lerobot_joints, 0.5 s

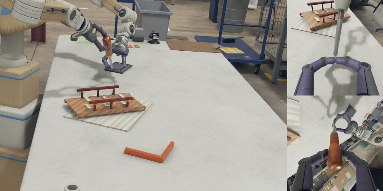R joints 80 30 -98 114 -21 -26 48, 424 29 222, 40 74 -54, -39 67 63, 29, tips 0 -24 145, 0 22 146. L joints 55 39 -71 72 -55 21 126, 416 149 66, 0 -76 -65, -98 -13 15, 0, tips 0 8 128, 0 -6 129. Torso joints 522. Base. Camera 1027 -1787 739, -21 91 -36, 96 26 9
{"right_j1.pos": 79.7, "right_j2.pos": 29.6, "right_j3.pos": -97.9, "right_j4.pos": 113.6, "right_j5.pos": -21.0, "right_j6.pos": -26.4, "right_j7.pos": 47.8, "right_grip.pos": 23, "right_thumb_x.pos": 0.0, "right_thumb_y.pos": -23.8, "right_thumb_z.pos": 145.2, "right_index_x.pos": 0.0, "right_index_y.pos": 21.7, "right_index_z.pos": 145.7, "left_j1.pos": 54.7, "left_j2.pos": 38.5, "left_j3.pos": -71.4, "left_j4.pos": 71.8, "left_j5.pos": -54.6, "left_j6.pos": 21.4, "left_j7.pos": 126.4, "left_grip.pos": 0, "left_thumb_x.pos": 0.0, "left_thumb_y.pos": 7.5, "left_thumb_z.pos": 128.1, "left_index_x.pos": 0.0, "left_index_y.pos": -5.8, "left_index_z.pos": 129.0, "t1.pos": 521.9, "forward.pos": 0.0, "left.pos": 0.0, "turn_left.pos": 0.0}

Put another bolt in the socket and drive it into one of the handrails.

{"right_j1.pos": 79.7, "right_j2.pos": 29.7, "right_j3.pos": -97.9, "right_j4.pos": 113.6, "right_j5.pos": -20.9, "right_j6.pos": -26.3, "right_j7.pos": 47.8, "right_grip.pos": 11, "right_thumb_x.pos": 0.0, "right_thumb_y.pos": 0.0, "right_thumb_z.pos": 135.3, "right_index_x.pos": 0.0, "right_index_y.pos": -11.2, "right_index_z.pos": 130.4, "left_j1.pos": 56.1, "left_j2.pos": 38.7, "left_j3.pos": -73.9, "left_j4.pos": 71.8, "left_j5.pos": -53.1, "left_j6.pos": 22.6, "left_j7.pos": 116.3, "left_grip.pos": 0, "left_thumb_x.pos": 0.0, "left_thumb_y.pos": 2.2, "left_thumb_z.pos": 124.8, "left_index_x.pos": 0.0, "left_index_y.pos": 3.6, "left_index_z.pos": 122.8, "t1.pos": 521.9, "forward.pos": 0.0, "left.pos": 0.1, "turn_left.pos": 0.0}
